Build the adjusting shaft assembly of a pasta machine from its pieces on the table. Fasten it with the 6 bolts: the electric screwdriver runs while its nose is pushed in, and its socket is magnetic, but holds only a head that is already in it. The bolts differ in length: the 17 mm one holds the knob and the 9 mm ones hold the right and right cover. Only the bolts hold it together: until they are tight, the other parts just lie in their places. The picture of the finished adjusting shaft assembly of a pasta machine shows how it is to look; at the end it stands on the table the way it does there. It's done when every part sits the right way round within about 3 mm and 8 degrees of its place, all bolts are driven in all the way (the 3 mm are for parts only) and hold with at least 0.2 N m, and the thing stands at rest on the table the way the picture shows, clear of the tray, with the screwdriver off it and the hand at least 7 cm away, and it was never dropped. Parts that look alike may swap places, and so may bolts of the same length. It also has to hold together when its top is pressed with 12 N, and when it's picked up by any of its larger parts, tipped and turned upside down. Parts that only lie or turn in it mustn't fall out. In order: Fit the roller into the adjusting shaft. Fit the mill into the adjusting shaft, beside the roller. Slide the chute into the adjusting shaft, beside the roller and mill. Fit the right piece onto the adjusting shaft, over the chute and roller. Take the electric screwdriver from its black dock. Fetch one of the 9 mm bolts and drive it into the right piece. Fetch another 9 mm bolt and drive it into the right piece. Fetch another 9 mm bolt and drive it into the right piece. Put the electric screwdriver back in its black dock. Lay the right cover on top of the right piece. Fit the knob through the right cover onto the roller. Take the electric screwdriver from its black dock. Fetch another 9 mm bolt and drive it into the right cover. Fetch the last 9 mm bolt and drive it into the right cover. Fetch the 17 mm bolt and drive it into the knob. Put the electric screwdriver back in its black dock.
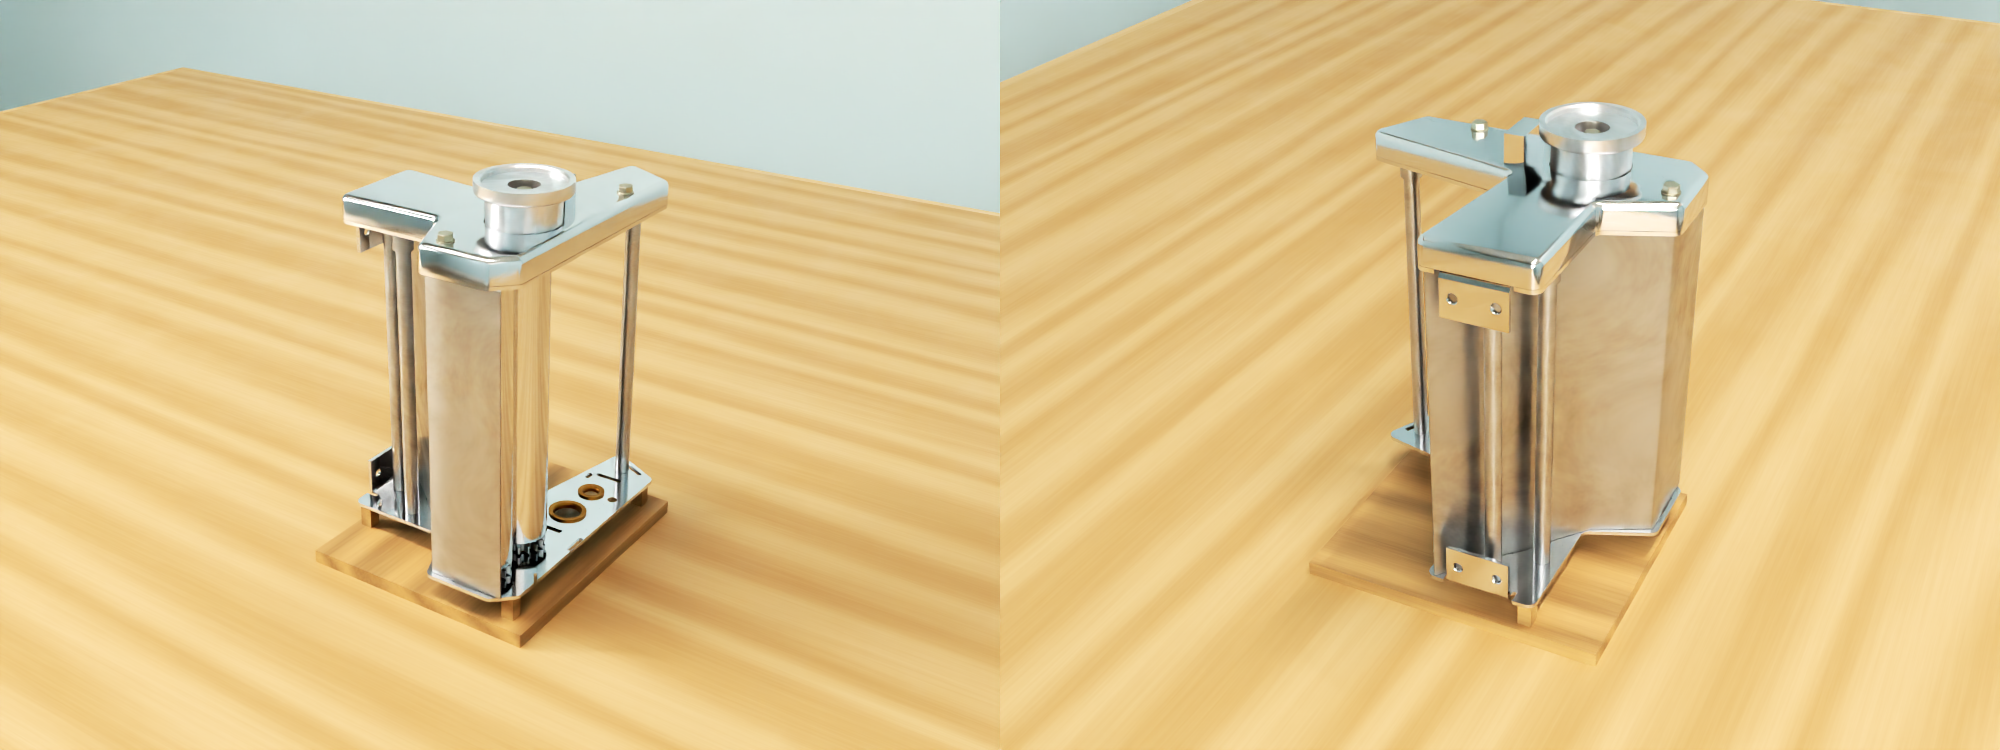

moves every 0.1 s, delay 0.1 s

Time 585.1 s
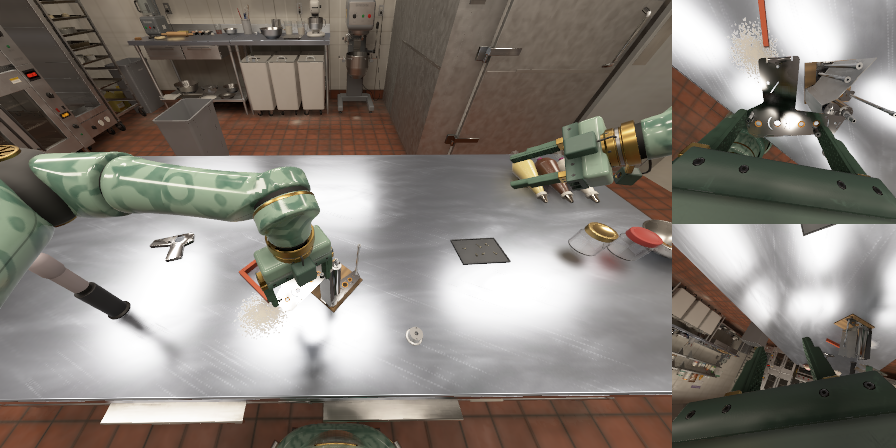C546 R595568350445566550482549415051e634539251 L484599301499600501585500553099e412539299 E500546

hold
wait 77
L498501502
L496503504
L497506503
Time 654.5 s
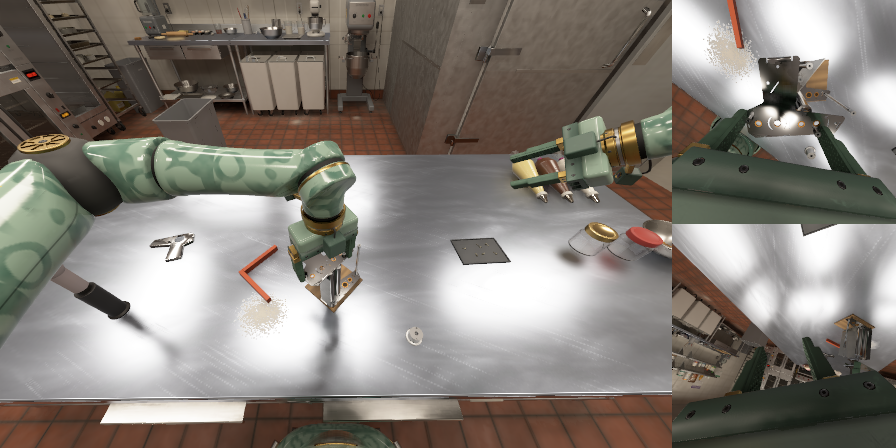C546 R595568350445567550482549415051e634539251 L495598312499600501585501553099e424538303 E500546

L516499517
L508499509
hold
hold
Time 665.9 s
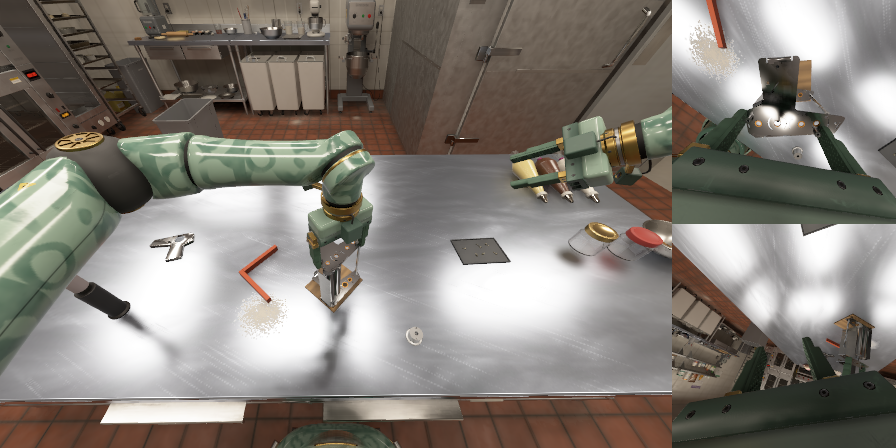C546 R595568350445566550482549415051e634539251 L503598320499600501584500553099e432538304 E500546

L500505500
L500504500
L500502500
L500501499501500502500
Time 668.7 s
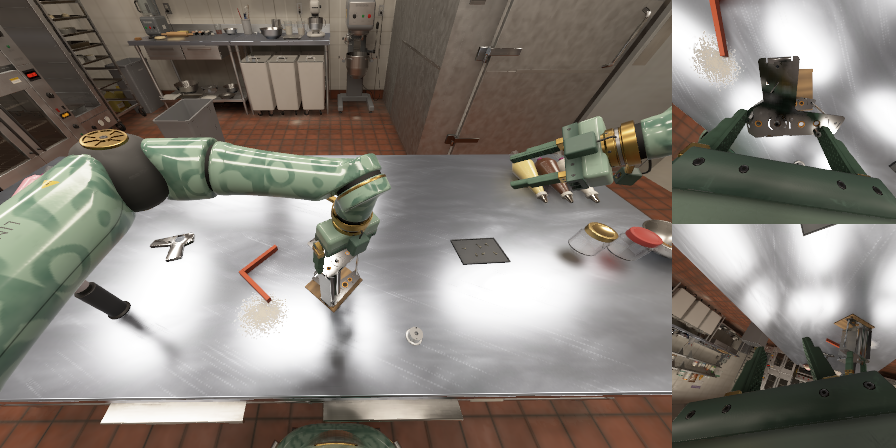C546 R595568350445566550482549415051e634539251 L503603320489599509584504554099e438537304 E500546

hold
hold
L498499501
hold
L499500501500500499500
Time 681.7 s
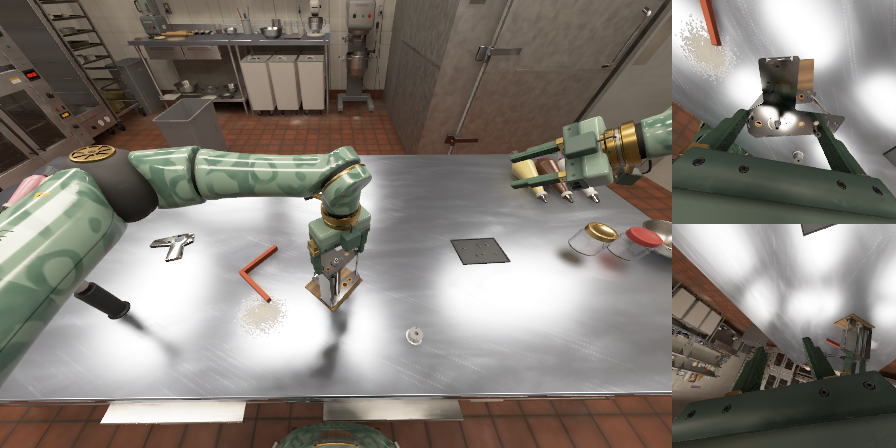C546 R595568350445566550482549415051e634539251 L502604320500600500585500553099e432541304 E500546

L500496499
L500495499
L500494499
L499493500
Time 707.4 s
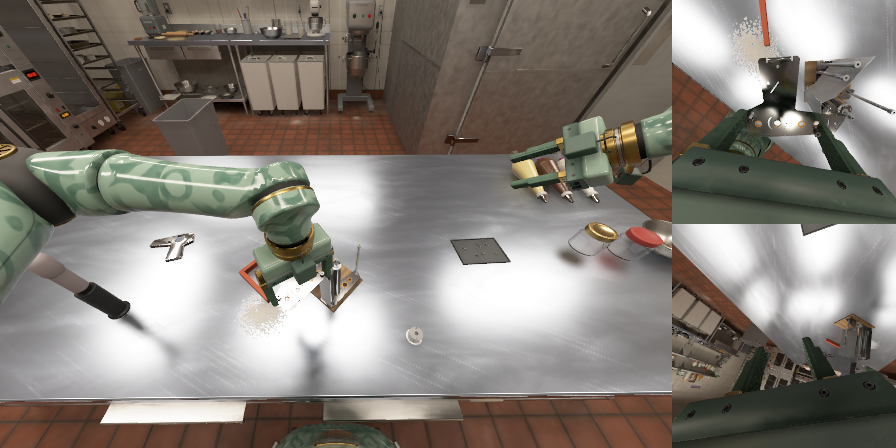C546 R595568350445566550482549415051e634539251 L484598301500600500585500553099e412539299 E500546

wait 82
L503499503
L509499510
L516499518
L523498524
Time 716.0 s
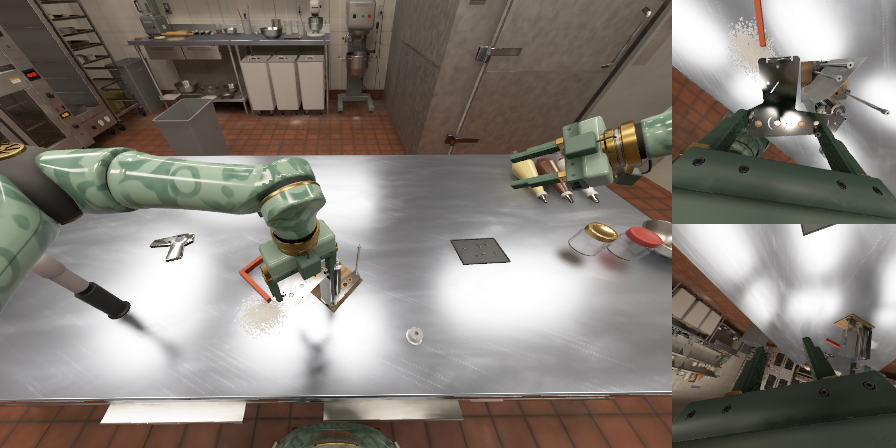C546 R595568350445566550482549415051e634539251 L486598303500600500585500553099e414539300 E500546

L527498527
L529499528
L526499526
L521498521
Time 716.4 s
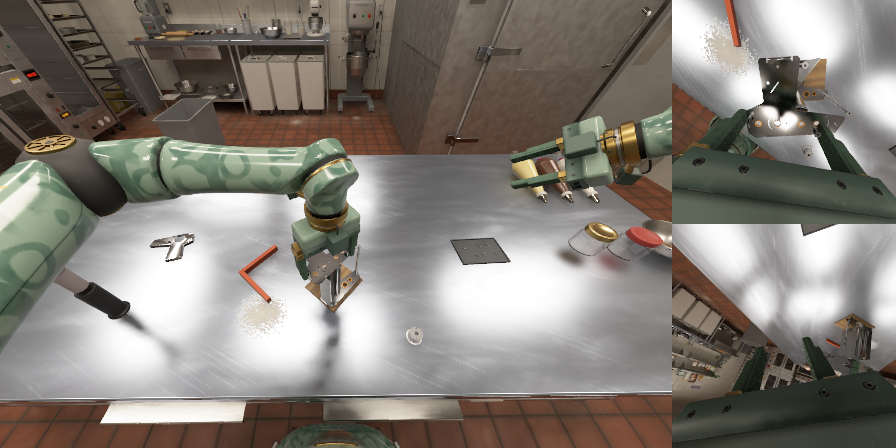C546 R595568350445567550482549415051e634539251 L496598313499600500585501553099e425538303 E500546

L513498513
hold
L501499501
hold
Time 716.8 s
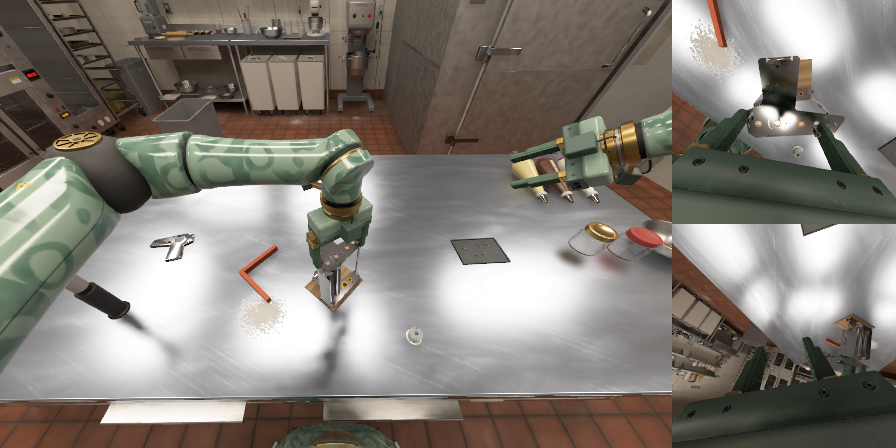C546 R595568350445566550482549415051e634539251 L502598320500600500585500553099e432538304 E500546

hold
hold
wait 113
L500501499
L499503500
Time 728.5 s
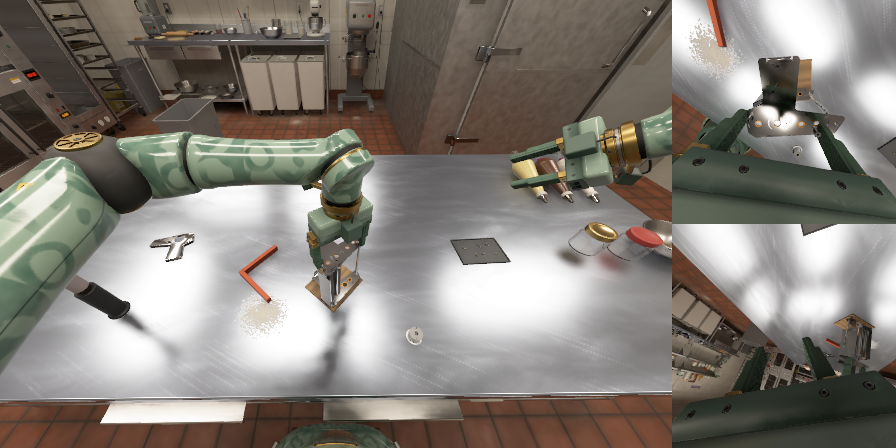C546 R595568350445566550482549415051e634539251 L503598320500600500585500553099e432538304 E500546

L499504500
L500505500
L500505500
L500504500
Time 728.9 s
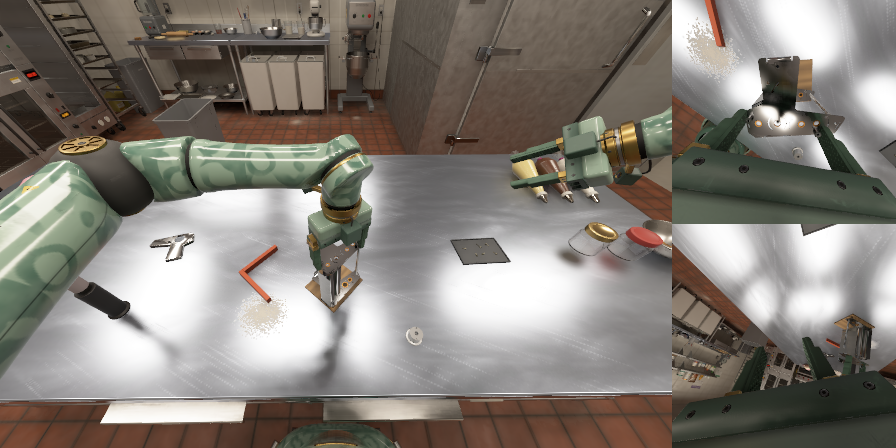C546 R595568350445566550482549415051e634539251 L503600320500600500585500553099e432539304 E500546

L501501499502500501500
L501500499503500503500
L500499499503500504500
L499500500503500504500
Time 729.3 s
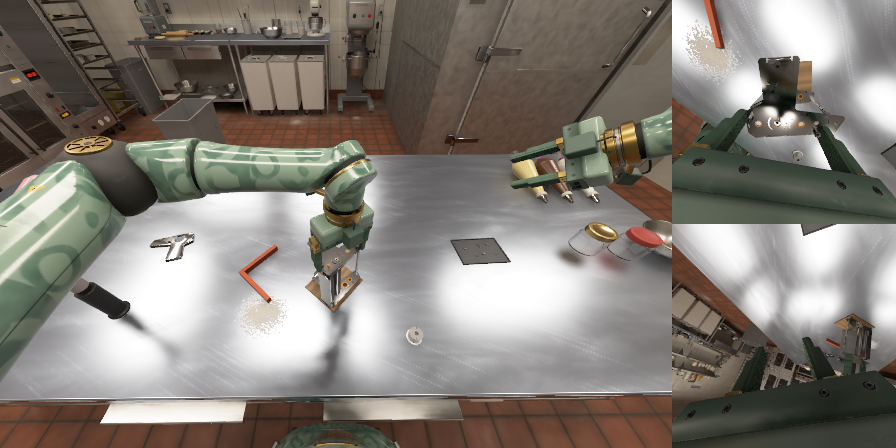C546 R595568350445566550482549415051e634539251 L503601320497600503585501553099e433539304 E500546

L499501499503500503500
L500501499503500503500
hold
L500500499501500501500
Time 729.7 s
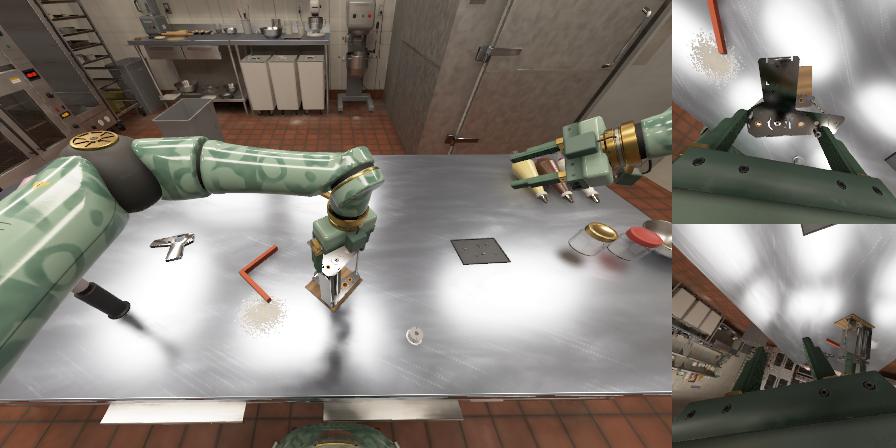C546 R595568350445566550482549415051e634539251 L503602320493599507585502553099e436537304 E500546

hold
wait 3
L500499500
hold
hold
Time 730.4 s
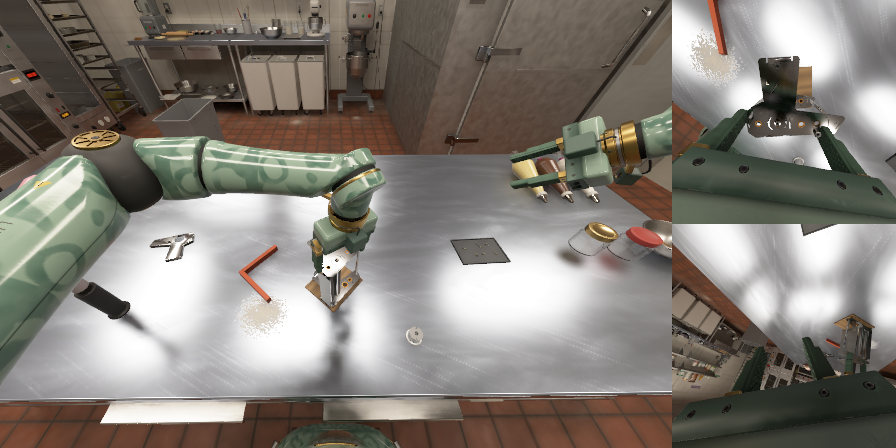C546 R595568350445566550482549415051e634539251 L503602320492599507585503553099e436537304 E500546

L500500499501500501500
L500502499502500503500
L500503499502500503500
L501503499
hold
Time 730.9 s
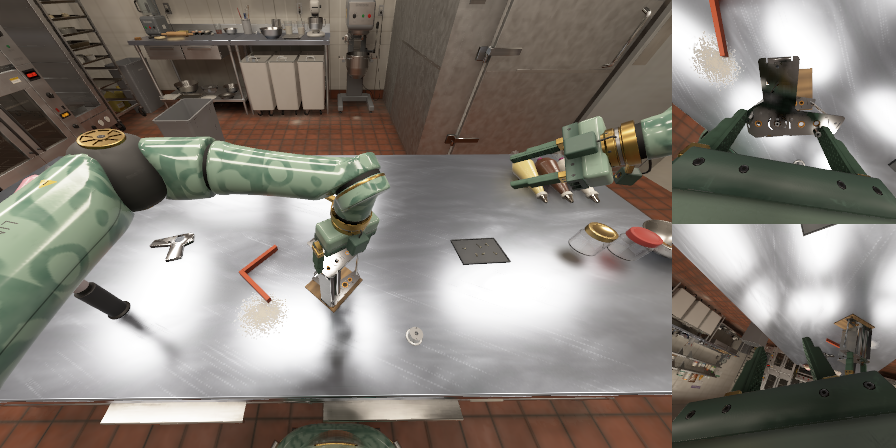C546 R595568350445566550482549415051e634539251 L503603320489599509584504553099e438537304 E500546

L500501500
L499501500
L498501500
hold
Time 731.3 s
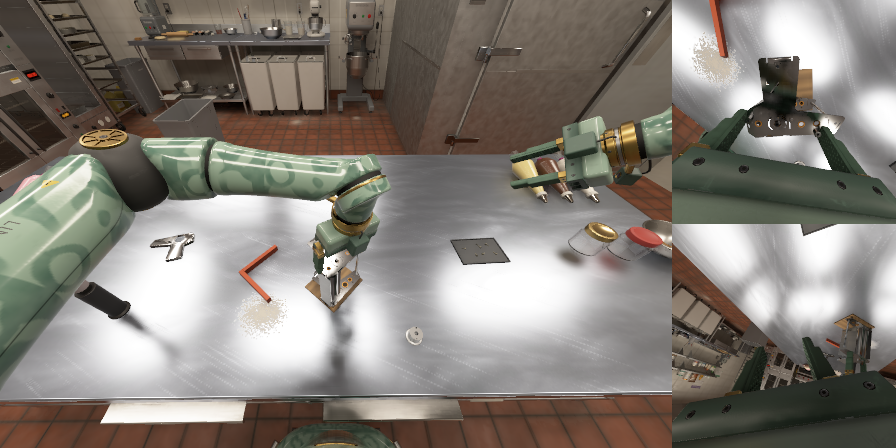C546 R595568350445566550482549415051e634539251 L503603320489599510584504553099e438537304 E500546

L499501501
L499501500
L498499500
L498499500
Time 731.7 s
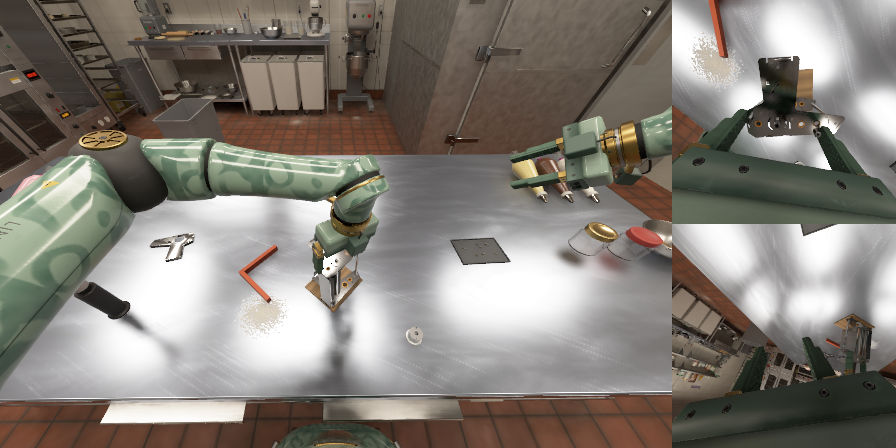C546 R595568350445566550482549415051e634539251 L502603320489599509584504553099e438537304 E500546

hold
L498500500499500498500
L499500500496500495500
L499500500494500493500
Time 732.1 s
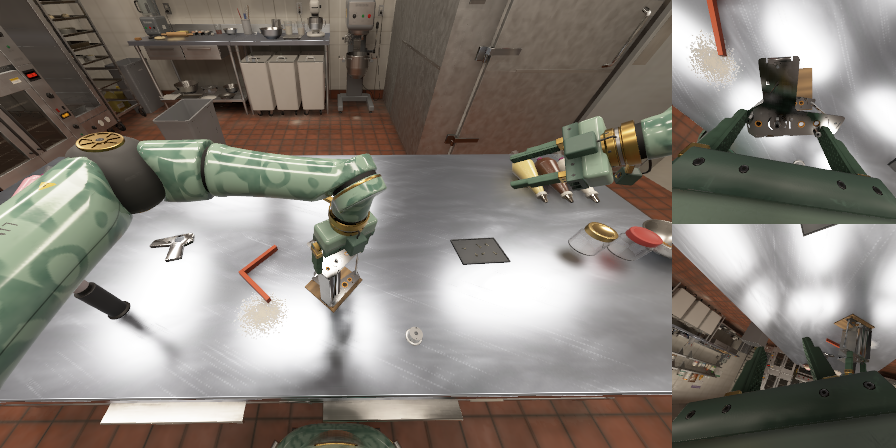C546 R595568350445566550482549415051e634539251 L502603320492599508585502553099e436538304 E500546

L499500500494500493500
L499501500496500496500
L500502499
L500502499
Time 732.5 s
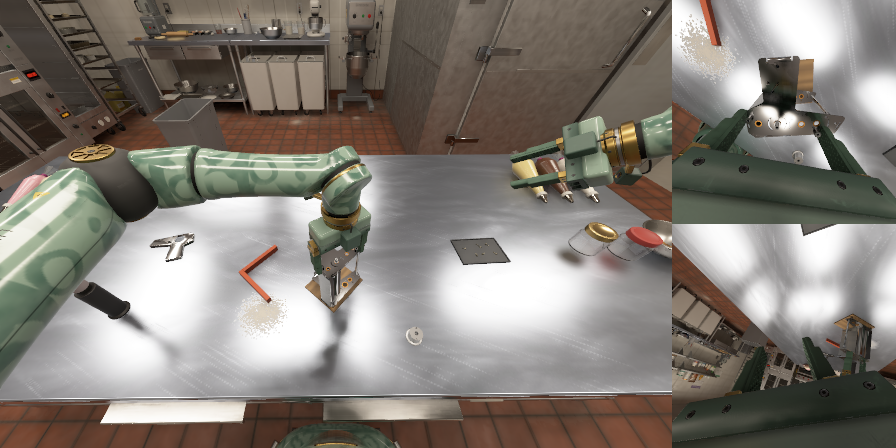C546 R595568350445566550482549415051e634539251 L503604320500600501585500553099e432541304 E500546

L500501499
hold
hold
hold
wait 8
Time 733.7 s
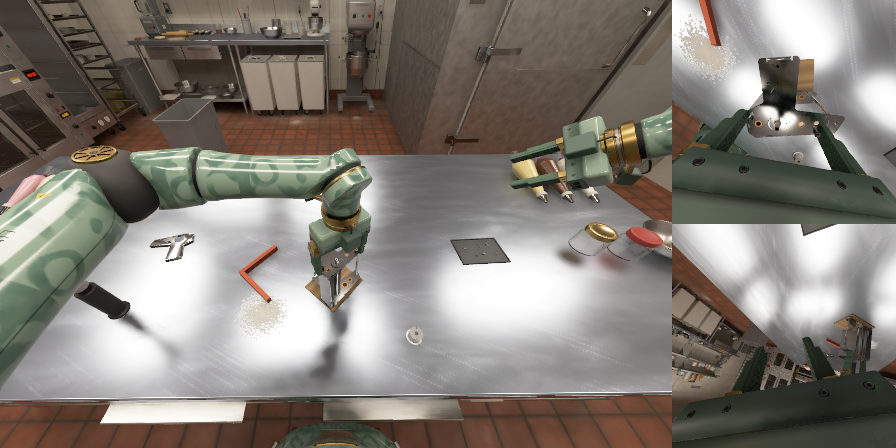C546 R595568350445566550482549415051e634539251 L503605320500600501585500553099e432542304 E500546

hold
hold
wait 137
L500499500500502498500
L500497500501505495500
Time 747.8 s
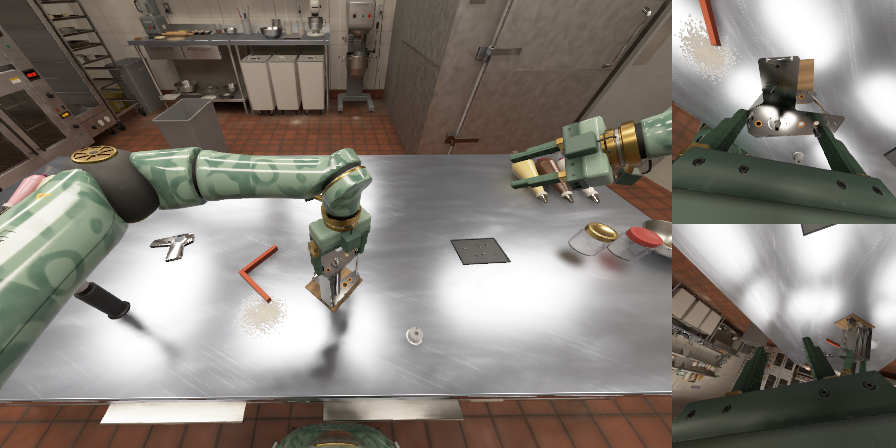C546 R595568350445566550482549415051e634539251 L503605320500600501585500553099e432542304 E500546

L500497500501506495500
L501500501
L501502501
L500502501
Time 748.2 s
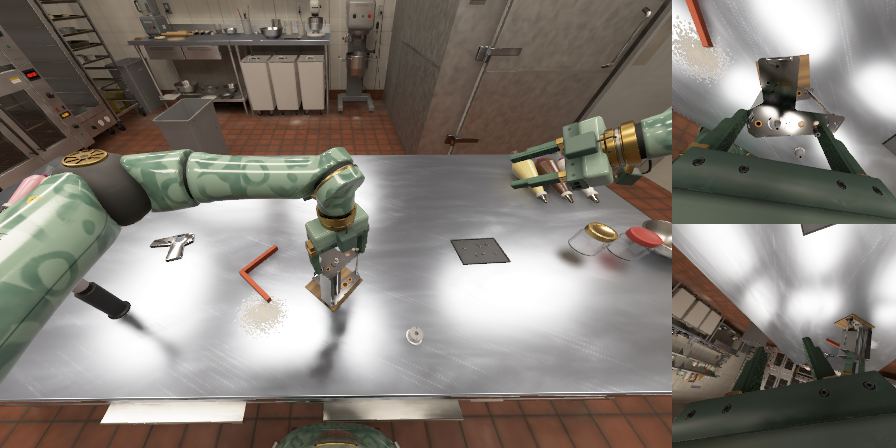C546 R595568350445566550482549415051e634539251 L503604320505600501588495548099e430543304 E500546

L500501500501498500500
L499501500501494500500
L498501499500490500500
L498501499500489499500
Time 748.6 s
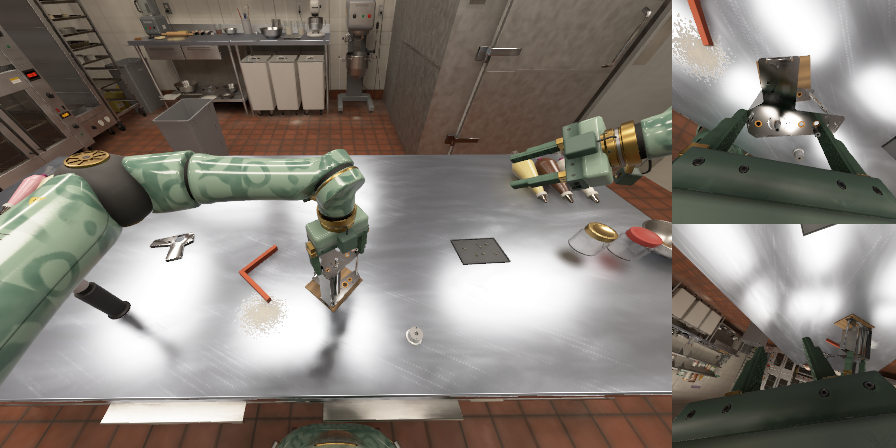C546 R595568350445566550482549415051e634539251 L503605320505600501586495551099e429543304 E500546

L498501499500491500500
hold
L499500499
L499497499
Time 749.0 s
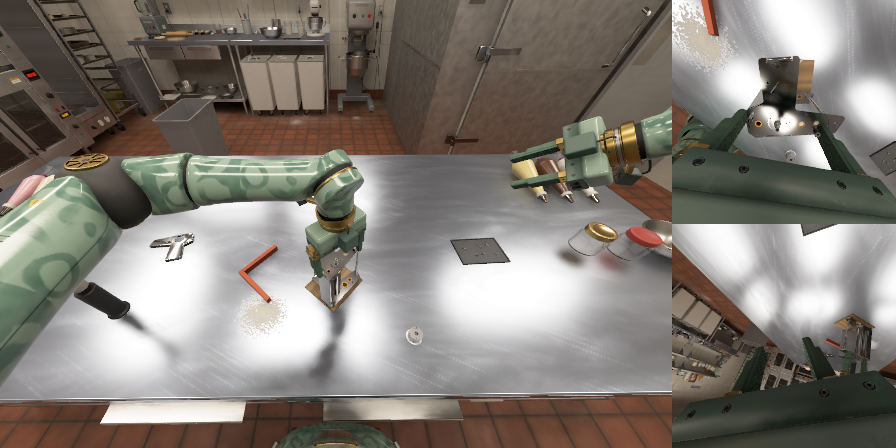C546 R595568350445566550482549415051e634539251 L502605320505600502579495561099e429544303 E500546

L500496500500503500500
L501497501500508500500
L501500501500509500500
L501502501
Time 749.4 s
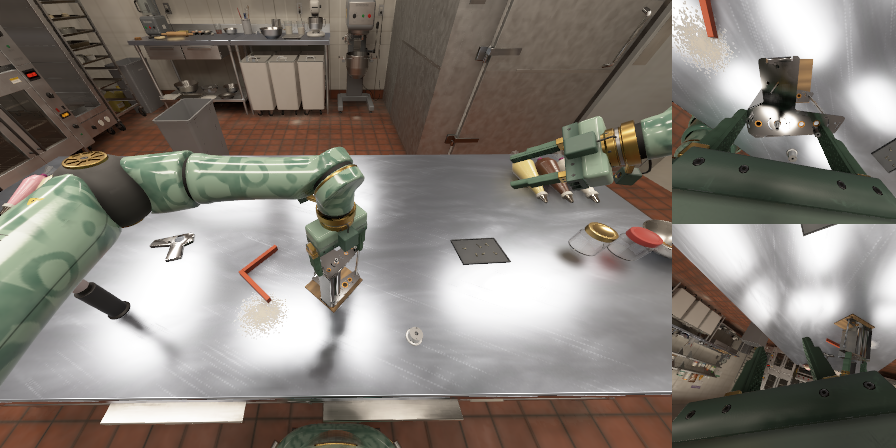C546 R595568350445566550482549415051e634539251 L503604320505600501582495557099e429543304 E500546

L501503501
L501503501
L500502501
L500502500
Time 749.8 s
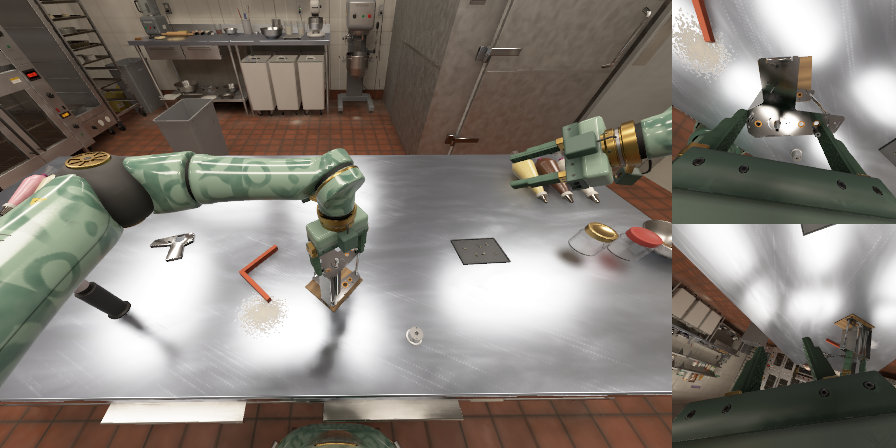C546 R595568350445566550482549415051e634539251 L503605320505600501585496553099e430543304 E500546

hold
hold
hold
L500502500
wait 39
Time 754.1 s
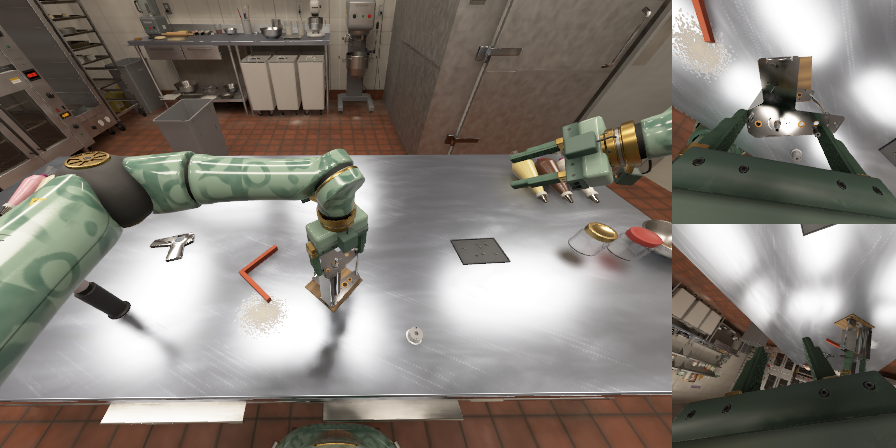C546 R595568350445566550482549415051e634539251 L503605320505600501585496553099e430543304 E500546

hold
hold
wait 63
L499501499501496500500
L498501499501491500500
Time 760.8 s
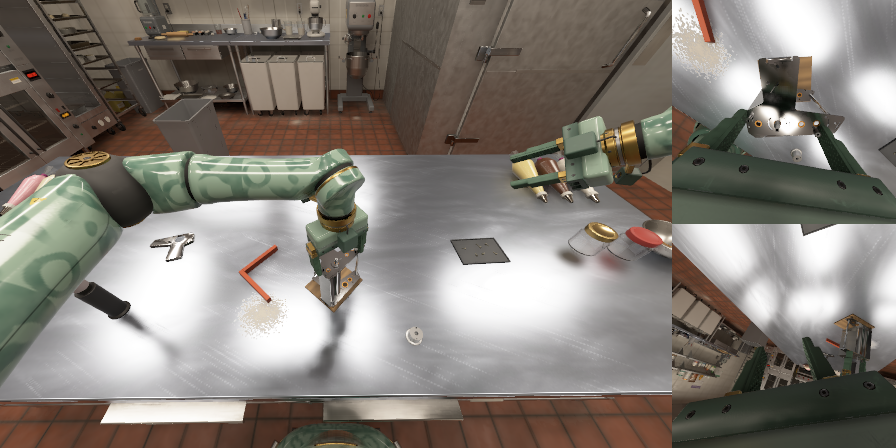C546 R595568350445566550482549415051e634539251 L503605320505600501584495553099e430543304 E500546

L498501499500489500500
L498501499500490500500
L498501499500493500500
hold
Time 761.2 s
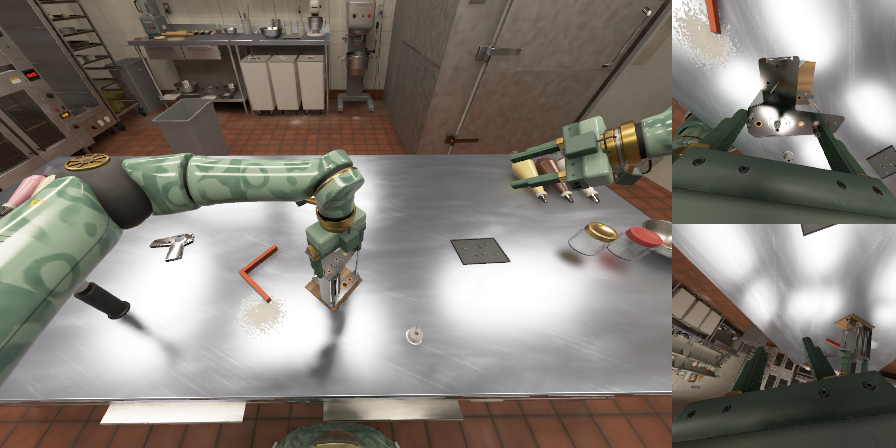C546 R595568350445566550482549415051e634539251 L502605320504600502576495564099e429544303 E500546

hold
hold
hold
hold
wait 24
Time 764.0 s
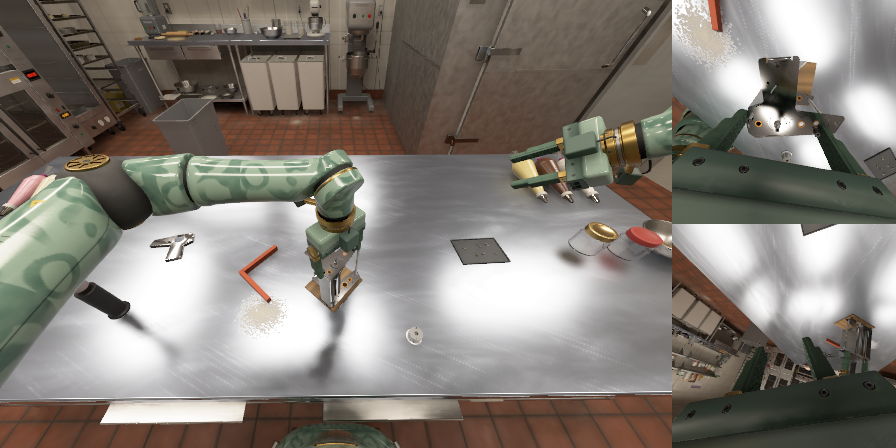C546 R595568350445566550482549415051e634539251 L502605320504600502575495566099e429544303 E500546

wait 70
L499501499
hold
L500501499501501500500
L500500499501505501500
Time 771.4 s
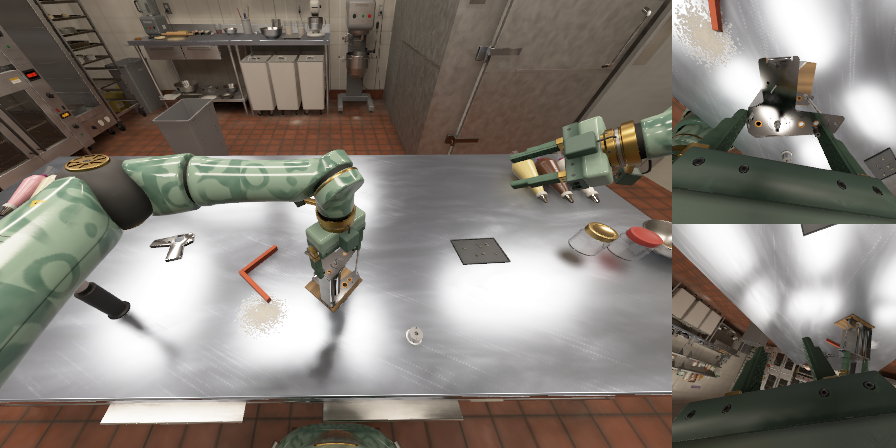C546 R595568350445566550482549415051e634539251 L502605320504600502575495565099e429544303 E500546

L500498499500508503500
L500497499499510504500
L500496499499510503500
L500496499500506502500
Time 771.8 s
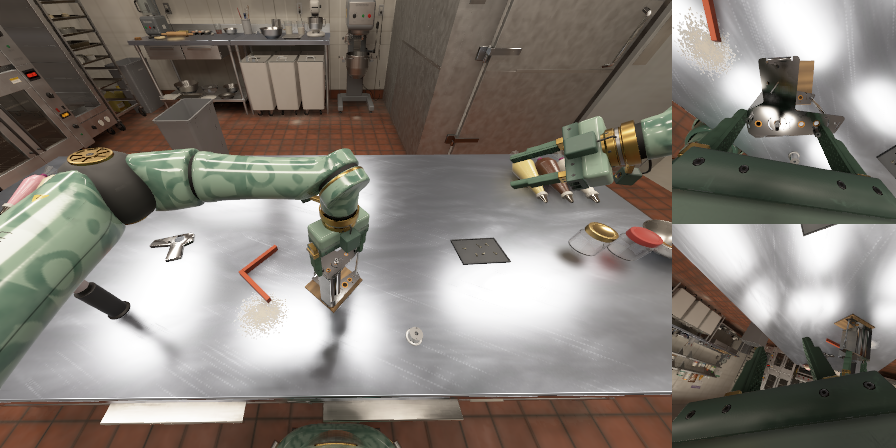C546 R595568350445566550482549415051e634539251 L502604320501600502583498556099e431542304 E500546

L500495499
L500495500
L499495500
L500495499
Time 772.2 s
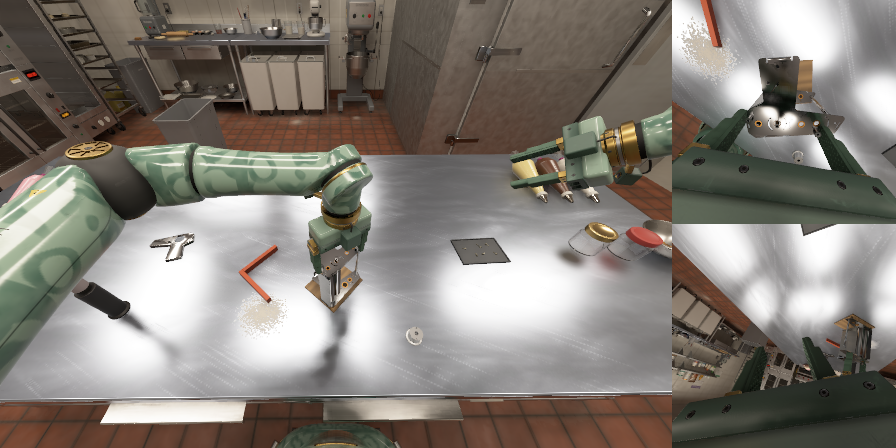C546 R595568350445566550482549415051e634539251 L502603320500600502585499553099e432540304 E500546

L500494499
L500493499
L500491500
L500491500
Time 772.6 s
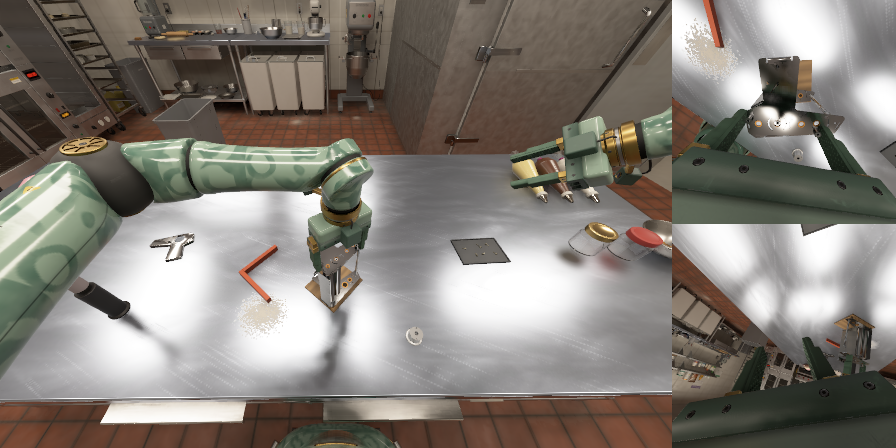C546 R595568350445566550482549415051e634539251 L502600320500600502585499553099e432539304 E500546

L500491499
hold
hold
hold
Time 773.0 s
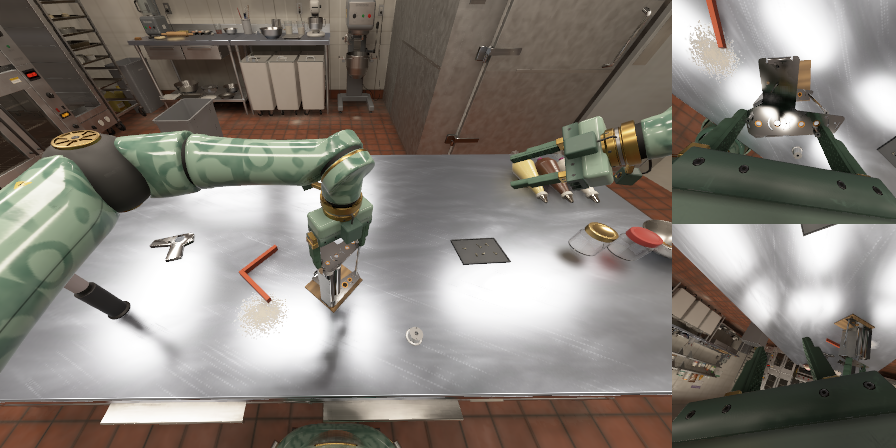C546 R595568350445566550482549415051e634539251 L503598320500600502585499553099e432537304 E500546

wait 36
R497501498500500499497 L499497500
R487504495500498496500 L497492500
R475507492500496492496 L495488500
R463510487499493489500 L493487499
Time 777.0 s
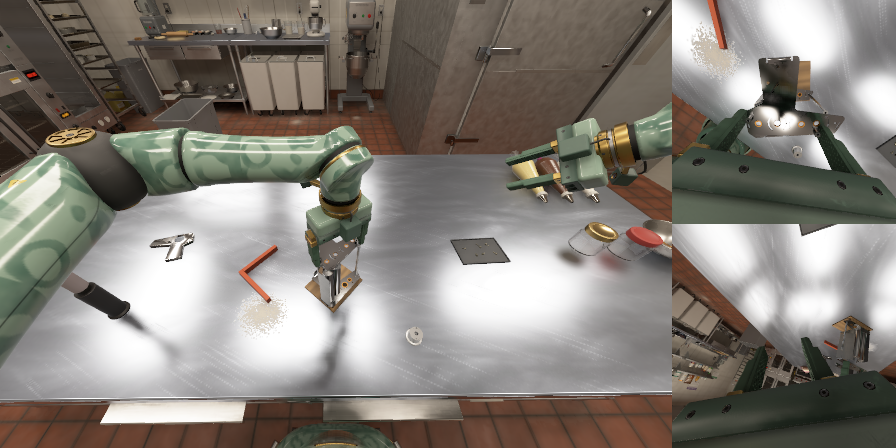C546 R592569349446569549486550415043e634539251 L502596320500600502585499553099e431536304 E500546

R456512484499492487496 L489488499
R454512482498492487500 L481492500
R453512482498491487497e492494519 L474496501
R454512483498490487500 L471499500
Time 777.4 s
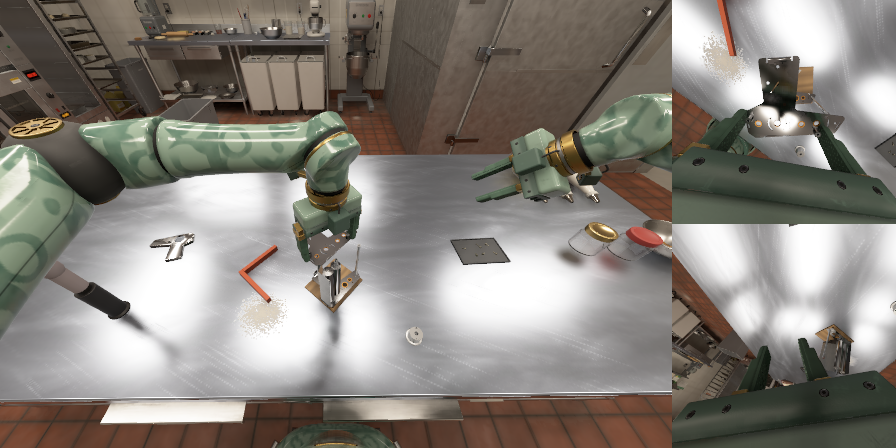C546 R574574342455579542504549413037e632538255 L496592320500600502585499553099e426533303 E500546

R454512484497490487496 L471499500
R455513484497490488500 L471499501
R455514482497490488496 L471500501
R455514482496490488500 L471500501
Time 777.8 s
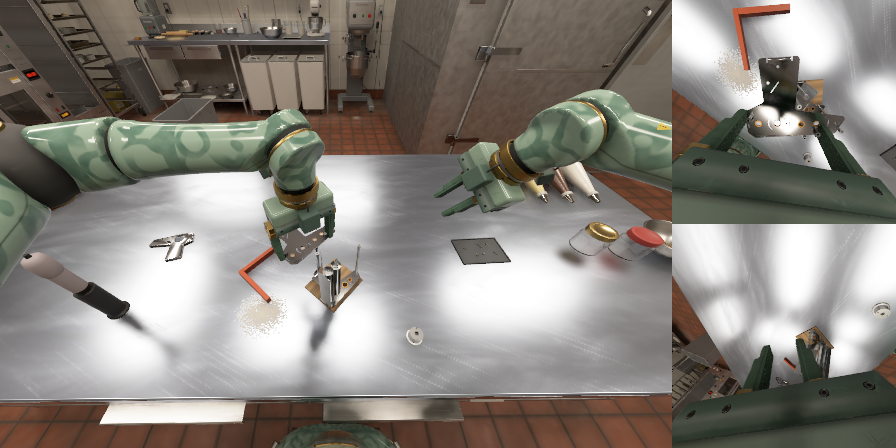C546 R554580336465588533526543413028e627535266 L484591320500600502585499553099e415533300 E500546

R454513482496490488496 L471500501
R454513482496489489500e465489536 L471500501
R455513481495489489496 L471500501
R456511483495489489500 L471500500
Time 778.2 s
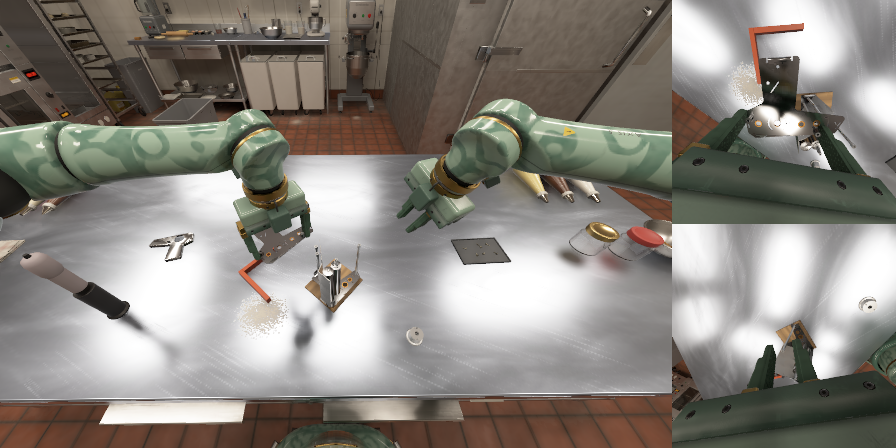C546 R537585329475594524543533416025e614532281 L473592321500600502585499553099e404533296 E500546

R455511483495489490496 L471500500
R454510484495489490500 L471500500
R454510484494489490496 L472499501
R454510483494489491500 L475499500
